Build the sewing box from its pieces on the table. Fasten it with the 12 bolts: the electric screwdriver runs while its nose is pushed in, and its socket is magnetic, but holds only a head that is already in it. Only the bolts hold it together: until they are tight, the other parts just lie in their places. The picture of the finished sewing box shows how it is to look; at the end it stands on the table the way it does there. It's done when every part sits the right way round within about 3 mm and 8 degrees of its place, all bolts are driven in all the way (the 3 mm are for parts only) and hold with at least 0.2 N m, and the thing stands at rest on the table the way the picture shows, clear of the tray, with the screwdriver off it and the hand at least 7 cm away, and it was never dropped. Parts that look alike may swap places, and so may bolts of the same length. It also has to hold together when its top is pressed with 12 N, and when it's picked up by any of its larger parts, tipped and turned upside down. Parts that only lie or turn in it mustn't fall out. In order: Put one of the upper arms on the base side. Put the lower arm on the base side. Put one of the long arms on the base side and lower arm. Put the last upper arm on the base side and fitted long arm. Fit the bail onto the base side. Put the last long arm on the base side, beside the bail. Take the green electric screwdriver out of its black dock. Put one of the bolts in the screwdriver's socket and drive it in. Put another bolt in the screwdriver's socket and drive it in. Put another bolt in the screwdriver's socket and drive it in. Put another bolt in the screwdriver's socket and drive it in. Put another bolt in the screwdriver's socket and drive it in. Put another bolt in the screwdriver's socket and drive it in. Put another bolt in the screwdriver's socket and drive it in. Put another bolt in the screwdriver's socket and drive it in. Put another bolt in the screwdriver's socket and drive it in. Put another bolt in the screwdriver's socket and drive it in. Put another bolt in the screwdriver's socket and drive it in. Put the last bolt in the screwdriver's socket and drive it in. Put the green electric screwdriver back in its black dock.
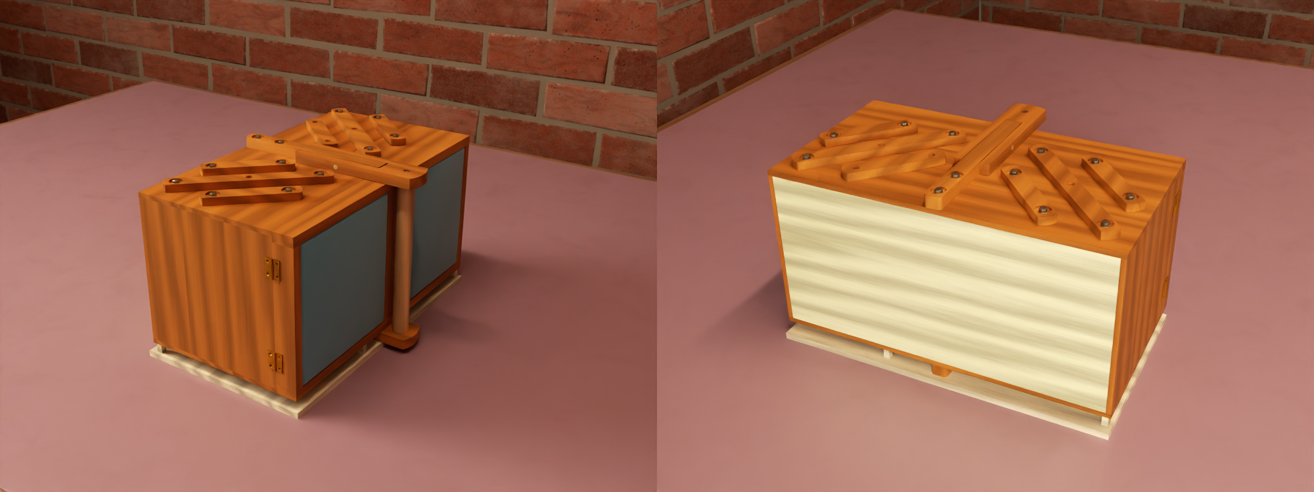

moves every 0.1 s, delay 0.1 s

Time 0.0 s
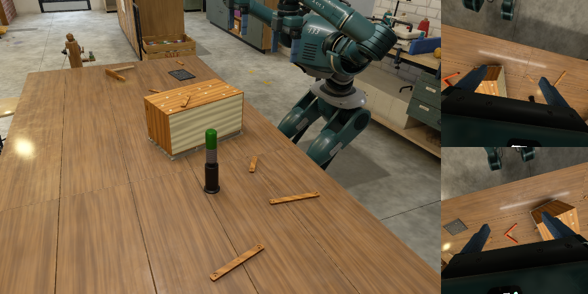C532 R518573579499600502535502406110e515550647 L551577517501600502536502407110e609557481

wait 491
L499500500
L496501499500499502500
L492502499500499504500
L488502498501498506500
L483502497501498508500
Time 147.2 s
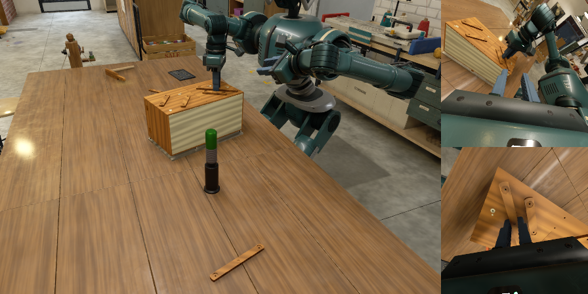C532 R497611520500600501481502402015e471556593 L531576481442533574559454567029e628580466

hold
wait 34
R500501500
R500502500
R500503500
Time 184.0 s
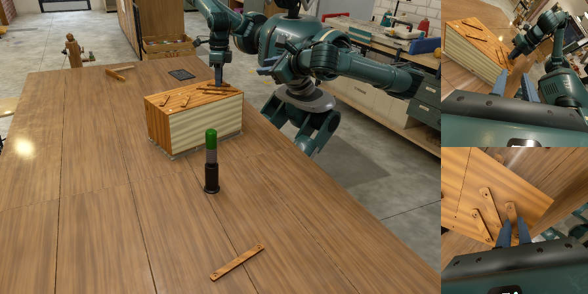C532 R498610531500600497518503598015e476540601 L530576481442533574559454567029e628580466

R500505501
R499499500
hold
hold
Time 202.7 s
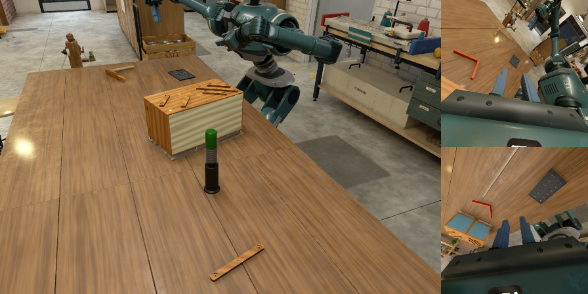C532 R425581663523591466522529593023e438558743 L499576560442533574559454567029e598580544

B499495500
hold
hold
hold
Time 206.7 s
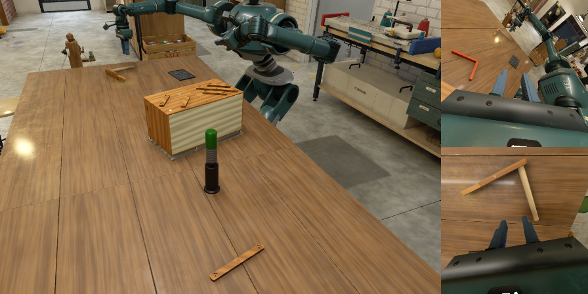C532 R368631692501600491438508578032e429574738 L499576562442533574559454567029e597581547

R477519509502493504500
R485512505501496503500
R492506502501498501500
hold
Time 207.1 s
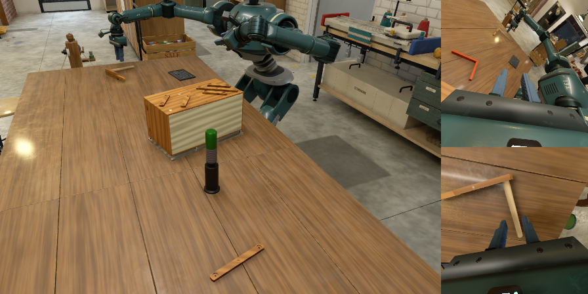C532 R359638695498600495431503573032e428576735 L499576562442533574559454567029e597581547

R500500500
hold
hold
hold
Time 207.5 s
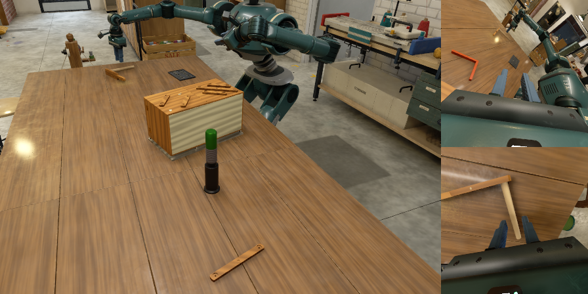C532 R359639696498600495431502572032e427577734 L499576562442533574559454567029e597581547

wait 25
R500501500
R500505498
R501509497500500500495
R501514497
R501517498
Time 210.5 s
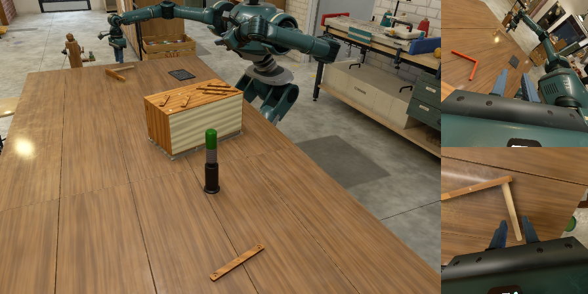C532 R359641695498600495431502572028e427577734 L499576562442533574559454567029e597581547

R500519498
R500518499
R500514499
R500509499
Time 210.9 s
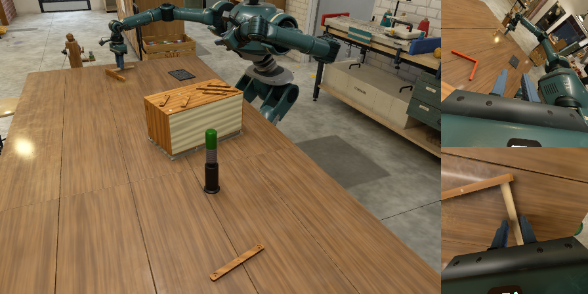C532 R359650694498600495431502572027e427581732 L499576562442533574559454567029e597581547

R500504500
hold
hold
R500500500500500500473
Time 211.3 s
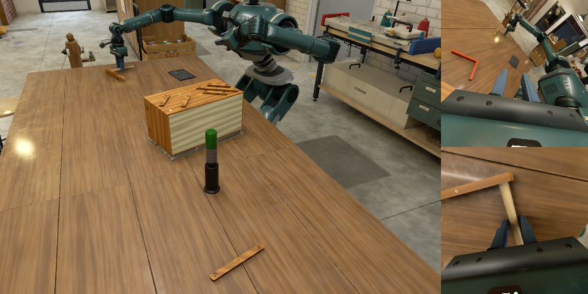C532 R359651694498600495431502572027e427581732 L499576562442533574559454567029e597581547

hold
hold
hold
hold
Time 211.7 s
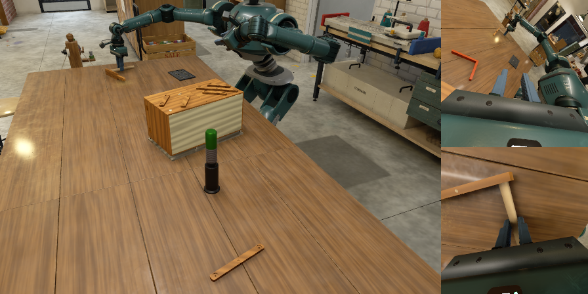C532 R359651694498600495431502572015e427581732 L499576562442533574559454567029e597581547

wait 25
L500500500500500500520
R500497500 L499499501
R500492500 L497498502501499498500
R502483497e502489503 L493496505503498496500
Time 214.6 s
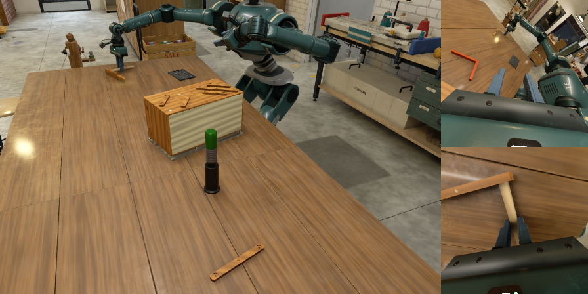C532 R359651694498600495431502572015e427581732 L499576562442533574559454567045e597581547

R506474494 L488493507504497493500e490496497
R513472488499498500500e504486508 L485491510507496489500
R521477481499496500500 L481490512510493485500
R526476475498494500500 L480487513511492483500
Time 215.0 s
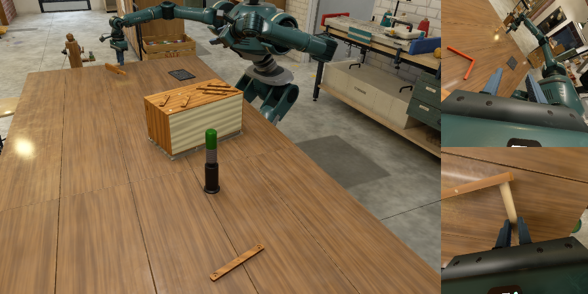C532 R363640690498600494429503571015e428575736 L493572566442534574548441565049e591577545

R530477472498491499500 L481489512512491481500
R532476470497488499500 L480488512512491480500
R532475469496487499500 L480487514512490480500
R532476470496486499500 L480486514512491482500
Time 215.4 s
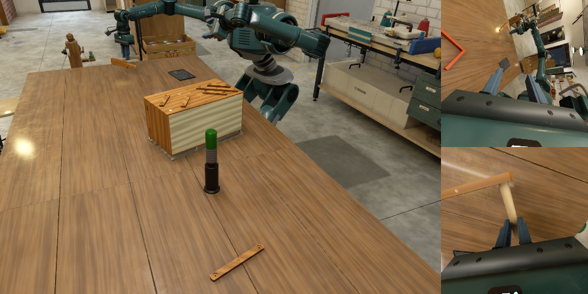C532 R375631679499600491421504561015e429572738 L486568571443537573523422558049e584574544

R532477468496485500500 L481487513511492484500
R532477468496484500500e501489496 L483490511508493487500
R532476468495483500500 L486493510505495491500
R533475469495483501500 L486496511503498495500
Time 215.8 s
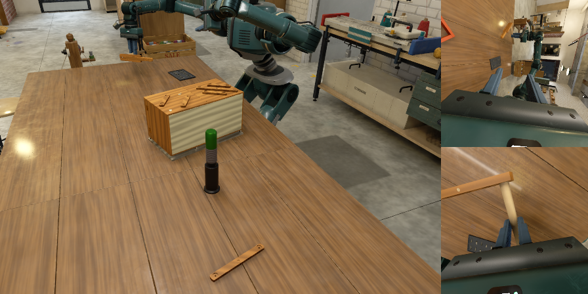C532 R389621665501599486409507542015e430568737 L478563577443540572496411546049e576569543

R534475469495483501500 L484498513
R533475468494483501500 L485501514
R532476467494482502500 L488504514
R533476467494482503500e500487484 L492504511
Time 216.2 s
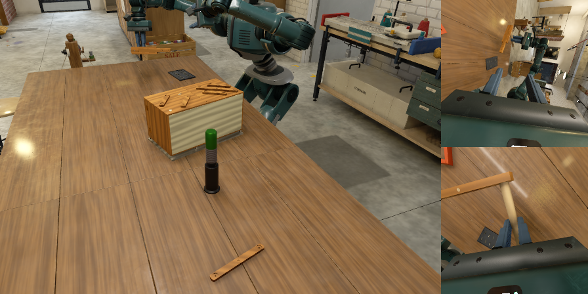C532 R403610651504598479402508516015e429565733 L471562582444541572491410544049e570567544

R533475467494482503500 L495503507
R533475467494483503500 L498501504
R532476468494483503500
R532477469494484503500 L500500500500499500500
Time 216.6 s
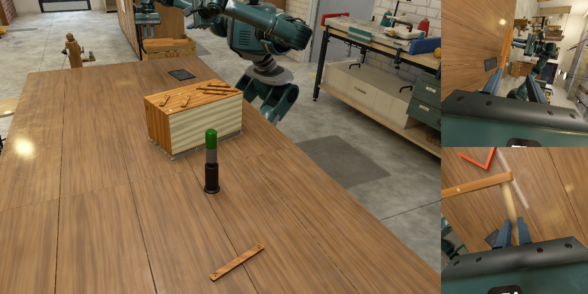C532 R418599636506596472401503489015e429560726 L469563586444541572491410544049e568567544

R533477469494485503500
R533477469495485504500e503486476
R533477468495486504500
R533477468495488503500
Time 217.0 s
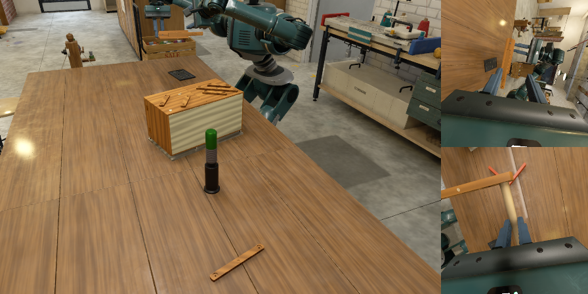C532 R433588622508594466406496465015e430554716 L468563586443541572491410544049e568567544

R532477470495489503500
R529478473496491503500
R525481477497493502500e510487479
R519486483498495501500
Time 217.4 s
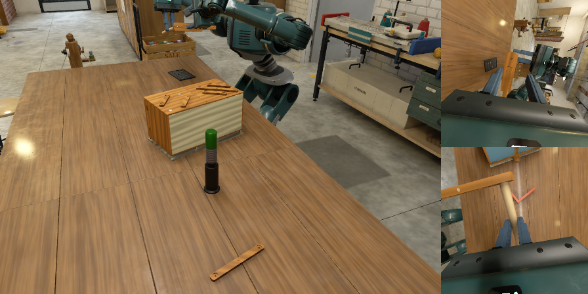C532 R447578608509592461414488451015e433549703 L469563586443541572491410544049e568567544

R512492490498497501500
R506496495
hold
hold
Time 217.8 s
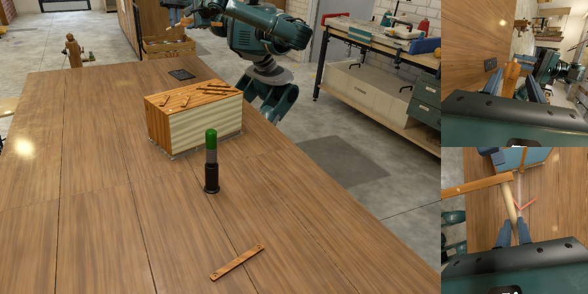C532 R453574603510591459417485447015e435546698 L469563586443541572491410544049e568567544

R500500500
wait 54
L498502502
L496505504500500499493e498497501
L494506506
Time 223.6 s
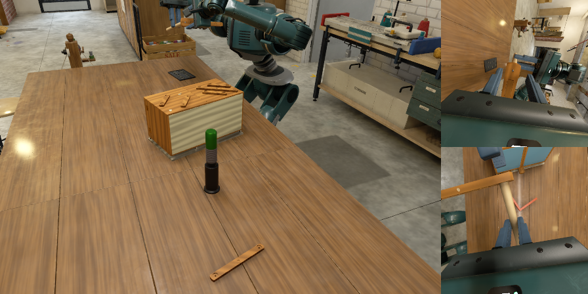C532 R453574603510591459417485447015e435546698 L468564586443541572491410543049e568567544

L493505507
L494505507
L496504505
hold
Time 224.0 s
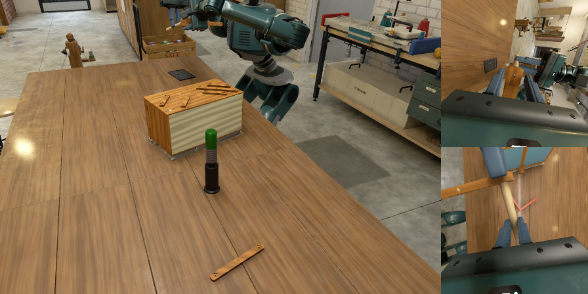C532 R453574603510591459417485447015e435546698 L465566589444541572490411544042e566567544

L499500501
L499500500500500499460
L500500500500500499460
L500500500500500500460
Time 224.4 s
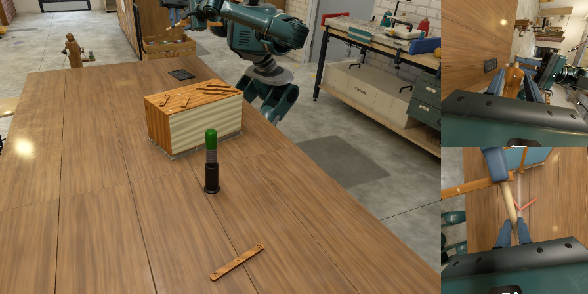C532 R453574603510591459417485447015e435546698 L465566589444542572489411543036e565567544

hold
hold
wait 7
R500500500500500499515
hold
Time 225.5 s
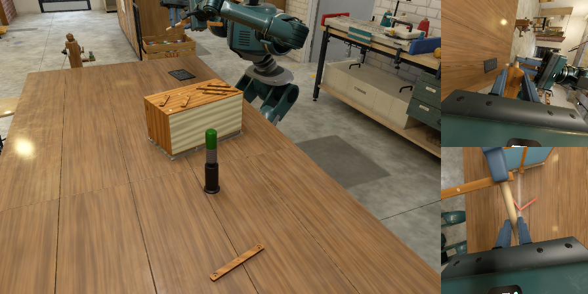C532 R453574603510591459417485447015e435546698 L465566589444542572489411544031e565567544

R500500500500500500500
hold
hold
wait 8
R500498501 L500501500
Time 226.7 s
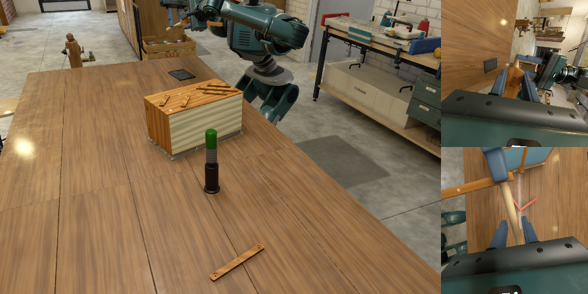C532 R453574603510591459417486447030e435546698 L465566589444541572490411544031e565567544

R499494503 L501503498
R498487506 L501507496
R498478510 L501512494
R495475517 L503517491
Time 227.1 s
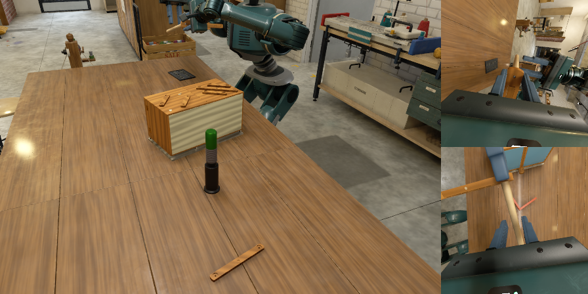C532 R453570605510591459417486447030e436545699 L465569588444541572490411544031e566568544

R488484530 L508520487
R482496539 L514518484
R478507541e492511539 L522509481
R478514540 L529502479
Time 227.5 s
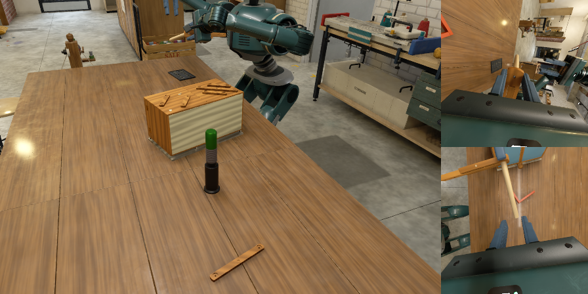C532 R447565618510591459417485447030e434545709 L470576582444541572490411543031e571572543

R476515541 L532500479
R475514542 L532501480
R476514542 L532501480
R478514542e503518538 L531501480
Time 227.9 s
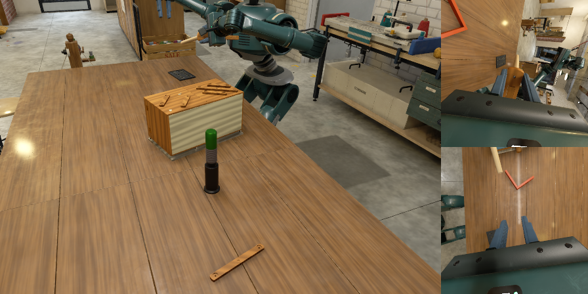C532 R436571637510591459417485447030e432553727 L484577573444541572490411544031e583575544

R478514542 L529500481
R478513539 L526499483
R481513533501500500500 L521499485
R486511526 L515500489
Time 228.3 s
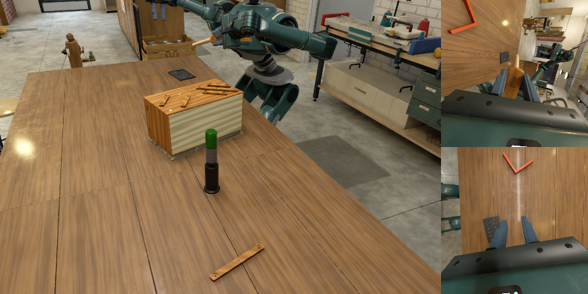C532 R427577654510591459417485447030e434562743 L496577565444541572490411544031e593577546

R491507518 L510500493
R495504510 L505500496
R497502504 L502500497
hold
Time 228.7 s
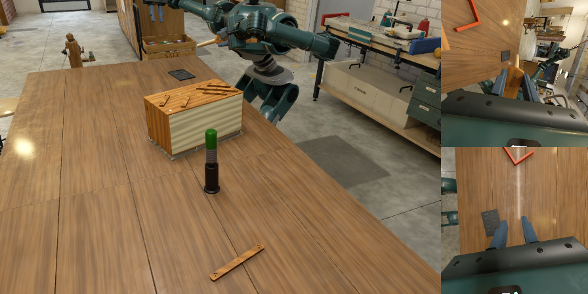C532 R423580661510591459417486447030e436566749 L500577562444542572490411544031e596578547

hold
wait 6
B500501499
B500504498
B500507497
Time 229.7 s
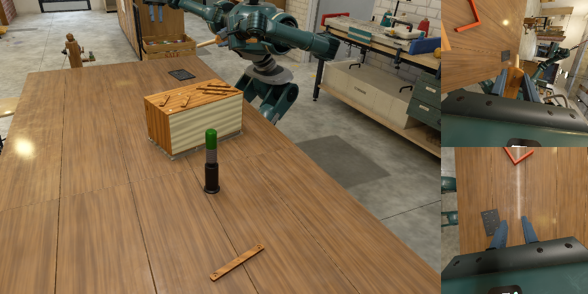C532 R423580661510591460417486447030e436566749 L500577562444542572490411544031e596578547

B500509495
B500511493
B500514492
B500516491
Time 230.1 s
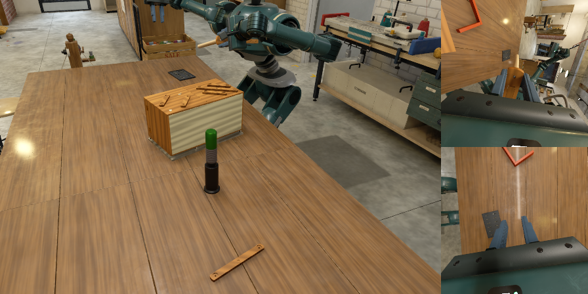C532 R425580660509591459416486448030e439566748 L500576559445542573490411544031e596578543

B500519490
B500521489
B501523488
B501524486
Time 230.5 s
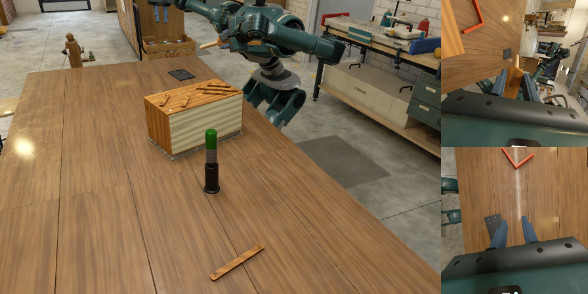C532 R431580656508591459414486451030e448566743 L502576553448542575492411544031e597578532

R500500500 B500526485
B500529484
B501531483
B501532482
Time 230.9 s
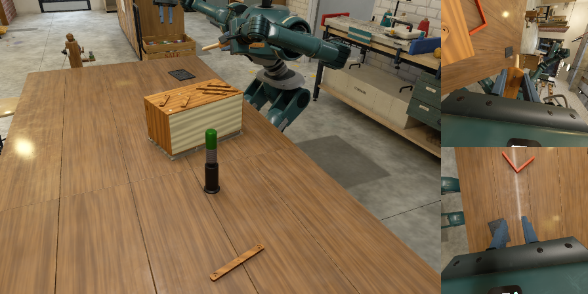C532 R436580652506591459412486455030e456566739 L503576546451542577494411545031e597578523

B500533482
B500534481
B501536480
B501537480
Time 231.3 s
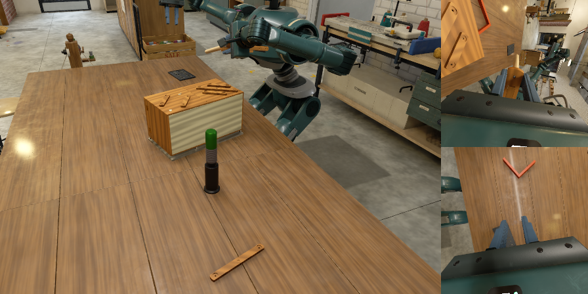C532 R444580646504591458409486460030e468566732 L505576537456542579496411545031e597578509

L500500500 B501538479
B501539478
B501539478
B501539479
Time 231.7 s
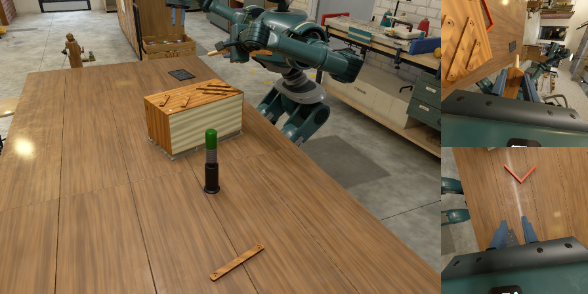C532 R452580639501591458407486466030e482566723 L505577526461542582499411545031e596578492

B501539478
B501540478
B500540478
B500540478
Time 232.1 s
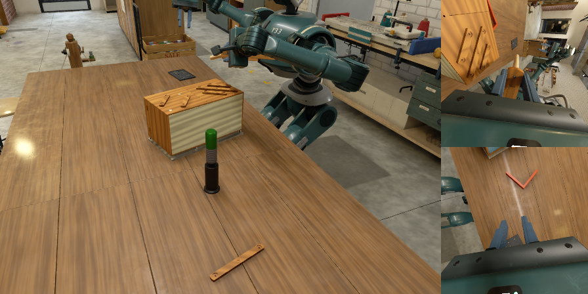C532 R460580630498591458405486473030e498566710 L505577513467542585503411545031e593578470

B501539478
B501538479
B501538479
B501537479
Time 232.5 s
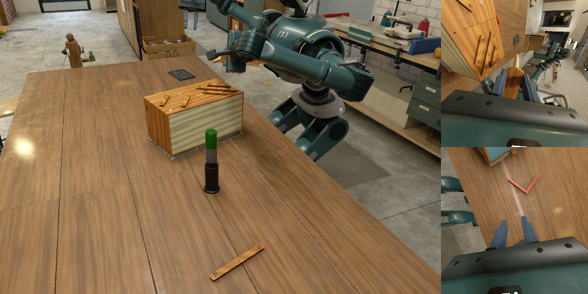C532 R467580623496591459403486479030e508566702 L504577503472542587505411545031e590578458

B501536480
B500534481
B500533482
B501532482
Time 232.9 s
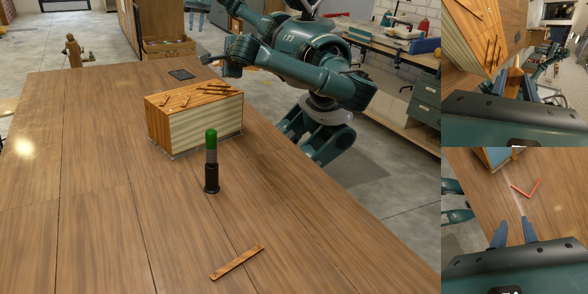C532 R473580614493591459402486485030e521566689 L503576492478542588508411544031e585578439

B501531483
B500529484
B500527485
B500525486
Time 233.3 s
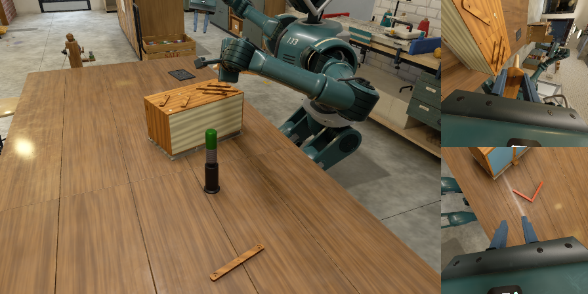C532 R477580608491591459402486490030e527566682 L502577485482541589510411544031e581578429

B501523488
B501521489
B500518490
B500516491
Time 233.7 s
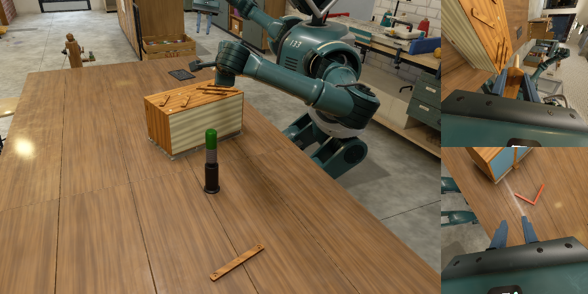C532 R481580601489591460401486494030e535566672 L500577478486541590512411543031e577578418

B500514492
B500512493
B500509495
B500506497
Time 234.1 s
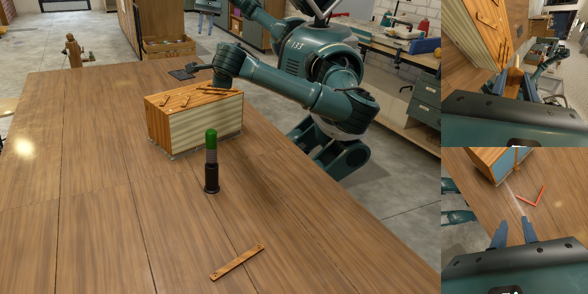C532 R482580599489591460401486496030e537566669 L499577475487541590513411543031e575578414

B500504498
hold
hold
hold
